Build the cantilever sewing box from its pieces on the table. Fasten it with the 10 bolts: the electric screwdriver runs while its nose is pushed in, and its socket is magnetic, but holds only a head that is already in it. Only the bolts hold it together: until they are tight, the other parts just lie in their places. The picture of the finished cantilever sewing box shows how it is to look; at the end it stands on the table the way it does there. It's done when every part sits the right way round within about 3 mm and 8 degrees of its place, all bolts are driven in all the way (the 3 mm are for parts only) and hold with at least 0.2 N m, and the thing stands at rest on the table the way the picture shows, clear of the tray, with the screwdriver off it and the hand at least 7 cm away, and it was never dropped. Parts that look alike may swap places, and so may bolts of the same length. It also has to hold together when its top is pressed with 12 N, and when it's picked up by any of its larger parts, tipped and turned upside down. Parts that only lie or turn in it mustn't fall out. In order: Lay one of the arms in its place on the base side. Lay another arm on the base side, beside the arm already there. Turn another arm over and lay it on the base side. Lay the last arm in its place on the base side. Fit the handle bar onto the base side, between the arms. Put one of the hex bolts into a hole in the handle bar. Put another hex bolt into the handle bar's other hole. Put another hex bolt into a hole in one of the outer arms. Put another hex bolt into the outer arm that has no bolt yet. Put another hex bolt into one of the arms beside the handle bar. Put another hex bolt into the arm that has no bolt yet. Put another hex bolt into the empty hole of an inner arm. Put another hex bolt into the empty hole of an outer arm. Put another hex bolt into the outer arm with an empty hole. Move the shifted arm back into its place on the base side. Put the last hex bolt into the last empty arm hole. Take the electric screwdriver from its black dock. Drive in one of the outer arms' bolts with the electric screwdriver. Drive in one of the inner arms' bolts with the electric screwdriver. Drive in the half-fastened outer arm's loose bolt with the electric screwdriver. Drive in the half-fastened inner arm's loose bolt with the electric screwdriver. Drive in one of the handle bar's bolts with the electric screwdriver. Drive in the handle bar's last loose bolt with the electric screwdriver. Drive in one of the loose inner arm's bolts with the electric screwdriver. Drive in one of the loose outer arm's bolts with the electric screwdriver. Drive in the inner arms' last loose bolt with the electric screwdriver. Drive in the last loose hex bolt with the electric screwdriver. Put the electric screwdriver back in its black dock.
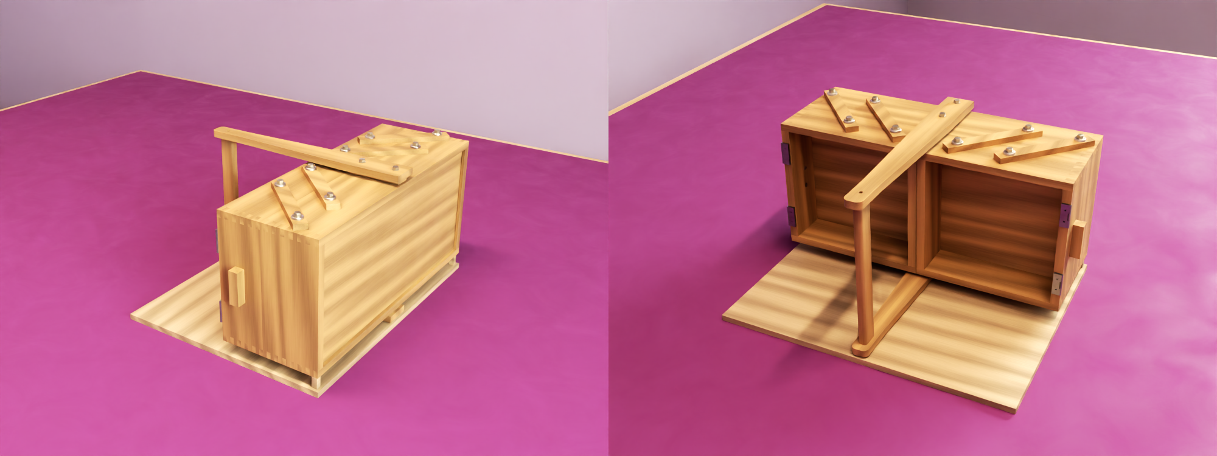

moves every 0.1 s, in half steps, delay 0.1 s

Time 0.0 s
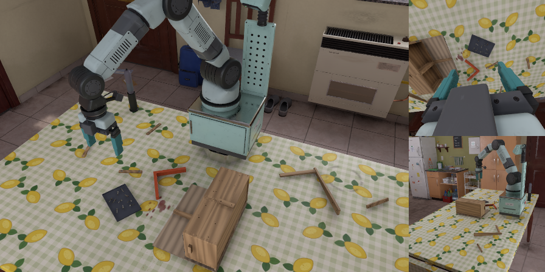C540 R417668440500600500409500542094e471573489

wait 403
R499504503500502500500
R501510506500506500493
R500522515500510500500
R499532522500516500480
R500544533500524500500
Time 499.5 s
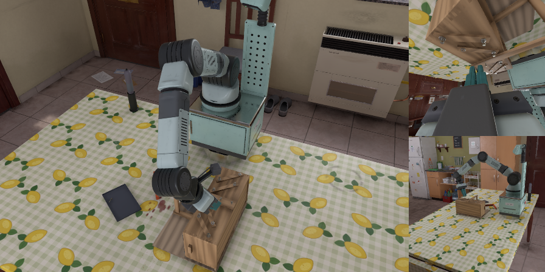C540 R502693405544582536434503575007e479601452

R527496543498464505500
R526498541500464504500
R528498540502464504500
R529500539504464503500
R530500541504464503500
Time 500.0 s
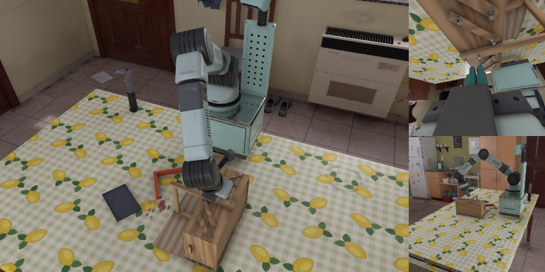C540 R508693415529584546415500553007e487594454

R530500541505464502500
R530500541506462499500
R528502540508464498500e518498496
R528506540508464498500
R528510540511466499500
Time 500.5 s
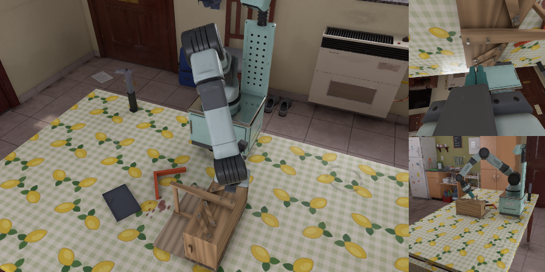C540 R516693427509582557402498519007e494592454

R526512537511468499500
R524514533510472498500
R519514526507478497500
R511512519505486497500
R505510511504492498500
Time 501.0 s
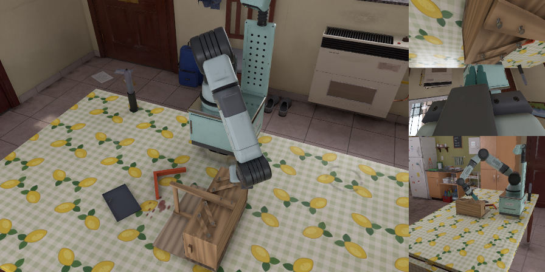C540 R522696436495577564400500493007e500594451

R503510505
hold
hold
hold
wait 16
R498502505
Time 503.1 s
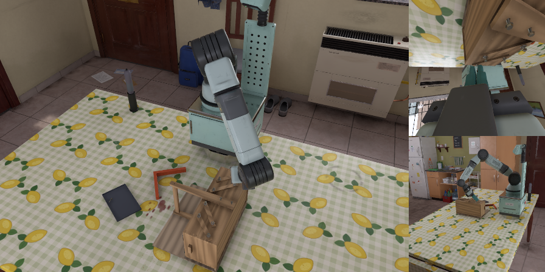C540 R523698437494576565400500491007e500596450

R499506512
R499510521
R498512525503500501500
R499510521
R499510512
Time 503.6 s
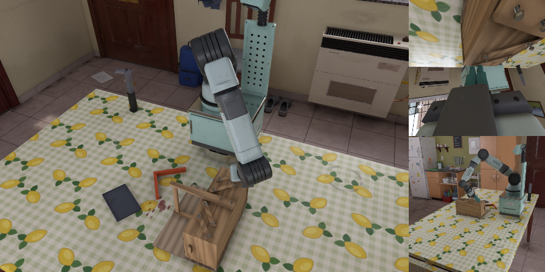C540 R522700441494575566400500491007e500595451

R500508504
hold
R499502498
R499502498
R500502500
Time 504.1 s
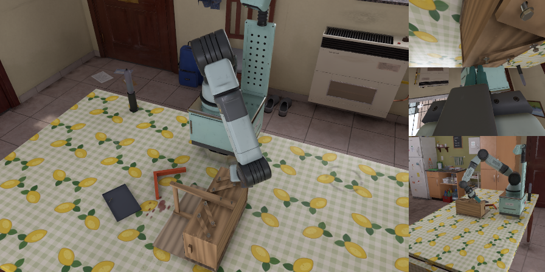C540 R522701442494575566400500491007e500596450

hold
R501500502
R498500501
R500502500
R500504500
R500506500
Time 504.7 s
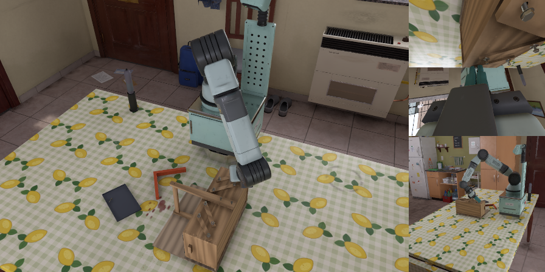C540 R522702442494575566400500491007e500596450

hold
hold
hold
hold
R500500500500498500515
R500500500500498500507
